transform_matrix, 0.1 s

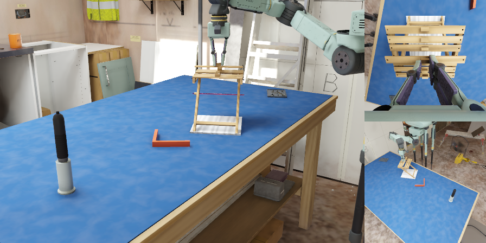R 682 188 255, -1 0 -100, 90 44 -1, 17. Base. Camera -122 1554 529, 56 -77 -32, -81 -58 -1
matrix: -0.441 0.898 -0.010 0.682 0.898 0.441 0.000 0.188 0.004 -0.009 -1.000 0.255; gripper: 0.017
base: 0.000 0.000 0.000

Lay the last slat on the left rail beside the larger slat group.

matrix: -0.441 0.897 -0.010 0.683 0.897 0.441 0.000 0.187 0.004 -0.009 -1.000 0.254; gripper: 0.011
